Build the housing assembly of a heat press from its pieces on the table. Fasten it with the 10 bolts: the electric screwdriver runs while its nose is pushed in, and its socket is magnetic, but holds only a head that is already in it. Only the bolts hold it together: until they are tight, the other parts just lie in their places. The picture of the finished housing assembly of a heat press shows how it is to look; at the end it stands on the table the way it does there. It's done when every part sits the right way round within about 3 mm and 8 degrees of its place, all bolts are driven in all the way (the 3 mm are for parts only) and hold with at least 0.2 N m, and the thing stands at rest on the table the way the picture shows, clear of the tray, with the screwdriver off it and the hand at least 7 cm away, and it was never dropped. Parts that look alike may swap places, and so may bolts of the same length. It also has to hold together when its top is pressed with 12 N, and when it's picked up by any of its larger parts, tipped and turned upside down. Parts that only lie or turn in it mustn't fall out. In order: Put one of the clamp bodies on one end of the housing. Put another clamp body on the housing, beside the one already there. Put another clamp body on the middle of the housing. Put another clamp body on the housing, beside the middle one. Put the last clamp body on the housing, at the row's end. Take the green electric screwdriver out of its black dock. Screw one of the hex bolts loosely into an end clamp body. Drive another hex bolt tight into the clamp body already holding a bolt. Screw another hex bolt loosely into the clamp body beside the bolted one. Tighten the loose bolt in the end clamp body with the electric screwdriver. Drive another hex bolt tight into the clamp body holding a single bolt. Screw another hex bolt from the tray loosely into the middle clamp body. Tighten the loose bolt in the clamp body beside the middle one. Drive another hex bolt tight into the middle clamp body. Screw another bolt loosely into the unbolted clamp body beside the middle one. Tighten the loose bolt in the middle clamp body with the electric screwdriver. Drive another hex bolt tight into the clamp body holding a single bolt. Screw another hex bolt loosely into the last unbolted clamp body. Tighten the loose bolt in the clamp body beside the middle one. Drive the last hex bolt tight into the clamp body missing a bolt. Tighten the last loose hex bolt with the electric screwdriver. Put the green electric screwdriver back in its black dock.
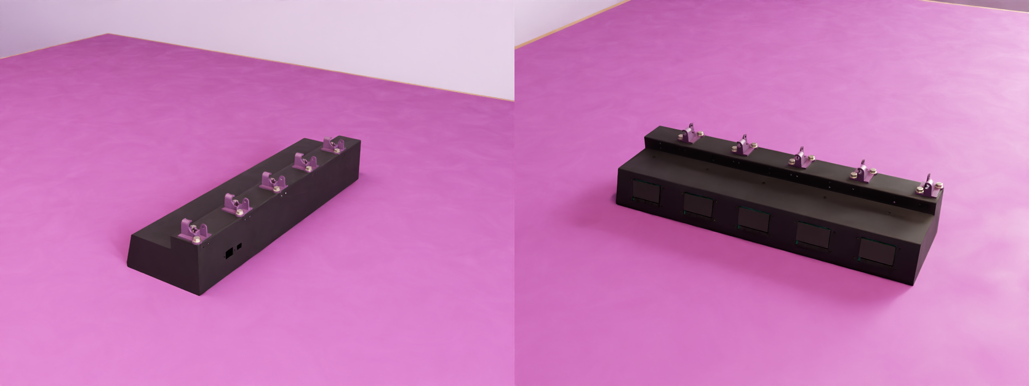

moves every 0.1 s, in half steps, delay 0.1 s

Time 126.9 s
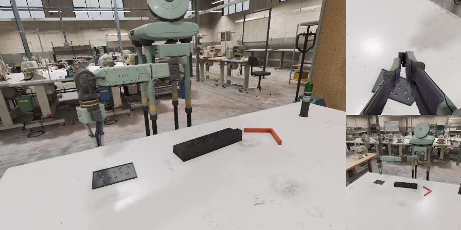C520 R423582417500600499562501579008e495524471

R580480478502416500500
R583482483502414500500
R585484487500414500500
R587488489500416500500
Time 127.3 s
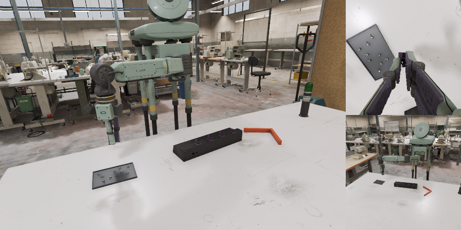C520 R442578413499600500500500600008e508521472

R588492491502416500500
R592494492502412500500
R588496497502416500500
R591494499500414500500
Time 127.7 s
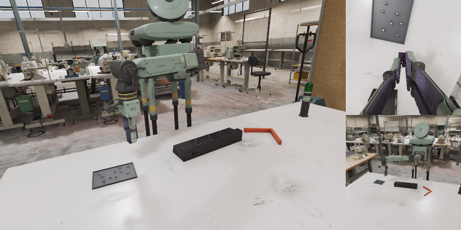C520 R461576411499600500440500580008e524517475

R589494503500414500500
R586496507502414500500
R582498510502416500500
R582502514502414500500
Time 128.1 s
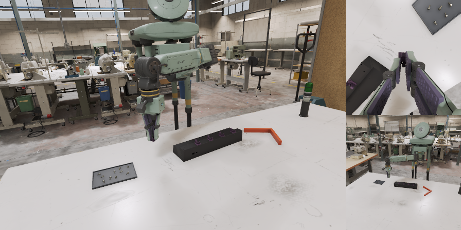C520 R481575412499600500404499526008e538513481

R577504516502416500500
R573508517502416500500e548492530
R563508516502426500500e545510524
R546512514502452498500
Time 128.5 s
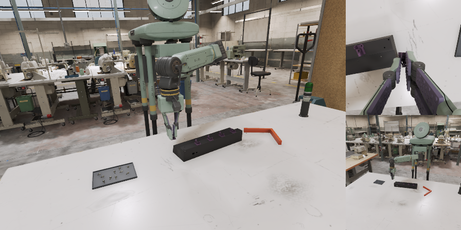C520 R497577416499600500407499464008e549509488

R532514510500478498500
R515510504500494500500
hold
R500500500
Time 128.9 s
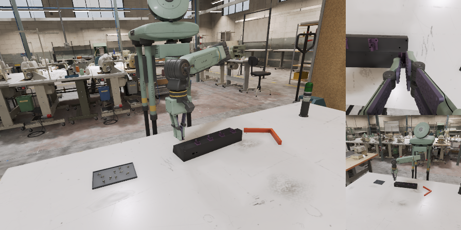C520 R503579418499600500414500450008e555511491

hold
hold
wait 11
R503504496
R510512483
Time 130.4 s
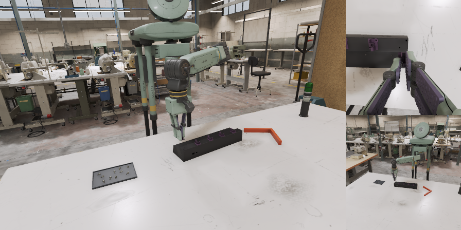C520 R503579417500600500413500450008e555511491

R515522474
R512528480500500498500
R505526491
R502518500
